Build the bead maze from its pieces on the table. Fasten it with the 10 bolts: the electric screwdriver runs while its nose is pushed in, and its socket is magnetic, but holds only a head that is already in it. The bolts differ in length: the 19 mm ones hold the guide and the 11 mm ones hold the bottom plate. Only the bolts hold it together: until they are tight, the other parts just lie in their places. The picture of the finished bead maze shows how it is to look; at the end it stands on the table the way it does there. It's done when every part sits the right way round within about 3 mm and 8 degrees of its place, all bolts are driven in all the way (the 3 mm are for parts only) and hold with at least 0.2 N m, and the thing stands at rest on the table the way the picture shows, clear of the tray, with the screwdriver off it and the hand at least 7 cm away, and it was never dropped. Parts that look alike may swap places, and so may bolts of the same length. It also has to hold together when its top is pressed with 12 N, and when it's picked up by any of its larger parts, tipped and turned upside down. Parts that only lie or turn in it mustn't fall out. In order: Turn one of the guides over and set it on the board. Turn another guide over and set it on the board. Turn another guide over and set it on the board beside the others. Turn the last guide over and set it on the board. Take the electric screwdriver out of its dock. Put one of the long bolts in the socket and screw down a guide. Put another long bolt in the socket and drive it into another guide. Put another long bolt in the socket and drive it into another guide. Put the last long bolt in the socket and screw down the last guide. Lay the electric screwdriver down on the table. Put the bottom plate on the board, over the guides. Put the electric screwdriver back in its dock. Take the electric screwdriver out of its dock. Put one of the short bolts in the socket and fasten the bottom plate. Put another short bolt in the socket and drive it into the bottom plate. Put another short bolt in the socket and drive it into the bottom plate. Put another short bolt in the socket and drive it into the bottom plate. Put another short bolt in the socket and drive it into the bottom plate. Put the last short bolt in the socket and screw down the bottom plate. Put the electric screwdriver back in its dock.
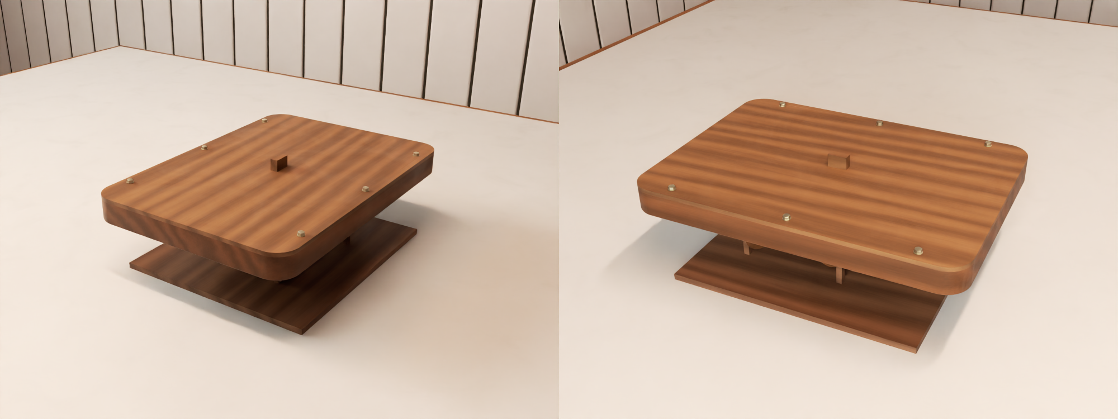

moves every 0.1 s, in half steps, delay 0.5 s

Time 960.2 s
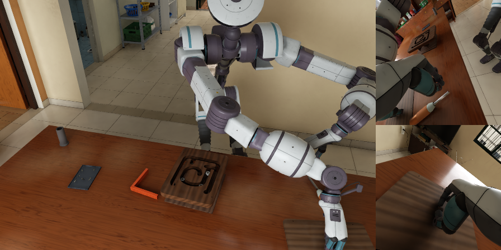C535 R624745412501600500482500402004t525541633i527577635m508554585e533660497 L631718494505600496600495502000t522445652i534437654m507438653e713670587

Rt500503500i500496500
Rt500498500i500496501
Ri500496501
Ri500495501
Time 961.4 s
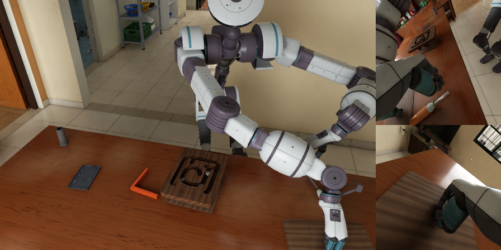C535 R624745411501600500481500402000t524544633i527569635m509554592e533660497 L631718494505600496600495502000t522445652i534437654m507438653e713670587

Ri501491496m500500496
R500500500m500500496
Ri501491495m500500496
Rm500501497
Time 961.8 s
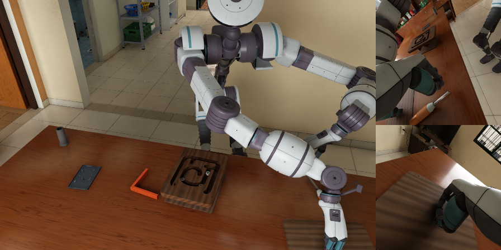C535 R624745412501600500481500402000t525546632i528568635m509554587e533660497 L631718494505600496600495502000t521440650i533437654m507442651e713670587

R500500500t501509496
R500498500m500502499e496510502
R500494500m500501499
R500488500e492510500
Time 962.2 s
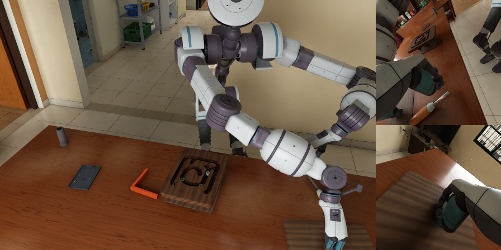C535 R624745412501600500482500402000t525546633i528568636m509554582e534657497 L631718494505600496600495502000t521440650i534438654m507442651e713670587

R500478500
R498472502e486504497 L500500500
R492464502500502500500e480502495
R488462507500506500500
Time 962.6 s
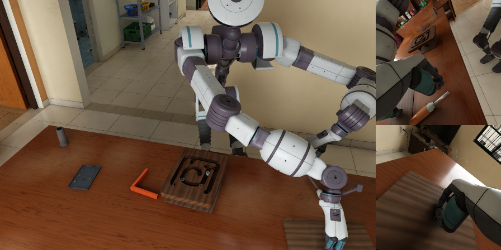C535 R624745412501600500482500402000t525546633i528569636m509555579e534658497 L631718494505600496600495502000t521440650i534438654m507442651e713670587

R481456511500508500500
R475450515500510500500
R465448520502514500500
R459448524502518500500
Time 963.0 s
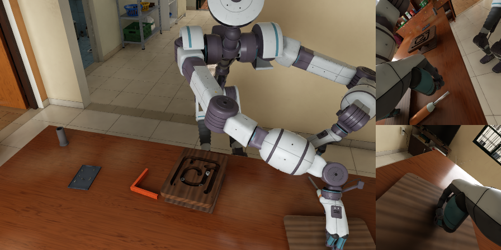C535 R624740412501600500481500402000t524546633i528569636m509556579e532659497 L631718494505600496600495502000t521440650i534438654m507442651e713670587

R451450528502522500500
R446450533502524502500
R442452537502526502500
R442452539502526502500e453466490
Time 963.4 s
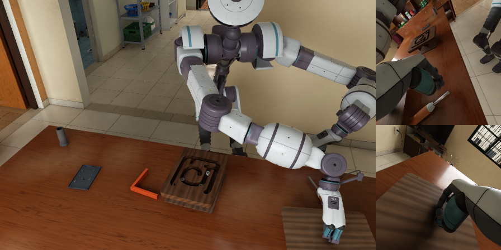C535 R620731414501600499475499403000t524546633i528569636m509556579e525656495 L631718494505600496600495502000t521440650i534438654m507442651e713670587

R438458539502528502500
R436464539502528502500
R436468541502530502500t502508496
R434476541502530502500
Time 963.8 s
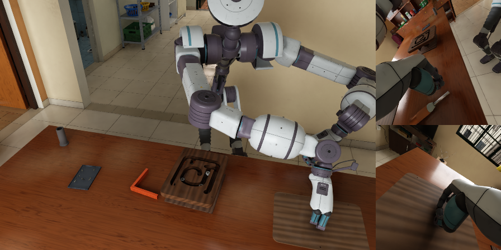C535 R609721421501600499461500408000t524546633i528569636m509556579e515650492 L631718494505600496600495502000t521440650i534438654m507442651e713670587

R432484543502530502500
R430488544504530502500e456486500
R430492546504532502500e460462500
R428494546502534502500e462442500
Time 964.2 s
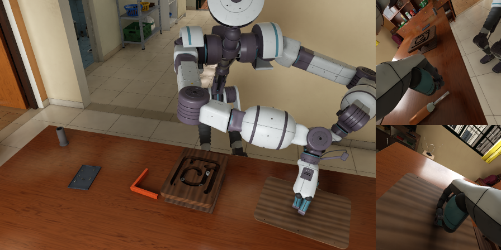C535 R597713428502600499444500417000t524546633i528569636m509556579e505645490 L631718494505600496600495502000t521440650i534438654m507442651e713670587

R428498546502534502500e462438502
R426496546502532502500e462434506
R424496544504532502500e464432508
R424500546504532502500e466432510 Le500496500
